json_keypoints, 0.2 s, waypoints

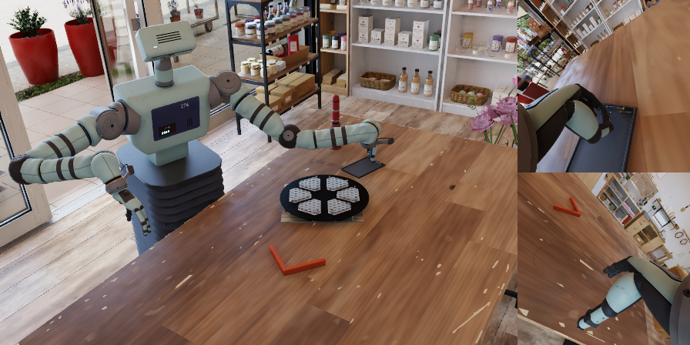R 454 -319 149, 1 0 -100, 98 17 1, 81, tips 13 -11 103, 18 87 105, 3 89 105. L 456 650 15, 8 9 -99, 79 -62 1, 0, tips 15 -34 89, 16 -46 91, 6 -37 56. Base. Camera 1752 -718 1007, -74 47 -48, 57 82 -7
{"right": {"points": [453.3, -319.5, 268.6, 404.5, -327.9, 148.3, 503.6, -310.4, 149.0], "thumb": [13.0, -10.5, 103.0], "index": [17.6, 87.4, 104.8], "middle": [3.1, 89.1, 105.3]}, "left": {"points": [446.7, 639.1, 134.1, 464.0, 643.8, 15.1, 448.2, 656.1, 14.9], "thumb": [14.8, -34.2, 89.4], "index": [15.7, -45.5, 90.8], "middle": [5.6, -36.9, 56.3]}, "base": [0.0, 0.0, 0.000]}

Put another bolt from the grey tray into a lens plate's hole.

{"right": {"points": [453.1, -319.6, 268.6, 404.4, -328.0, 148.3, 503.4, -310.5, 149.0], "thumb": [13.2, -10.6, 103.0], "index": [17.6, 88.8, 104.0], "middle": [3.1, 89.3, 105.2]}, "left": {"points": [449.5, 643.1, 136.0, 464.2, 644.0, 16.5, 449.3, 657.5, 16.4], "thumb": [14.9, -35.3, 88.7], "index": [15.7, -44.3, 90.1], "middle": [5.6, -37.0, 56.4]}, "base": [0.0, 0.1, 0.000]}
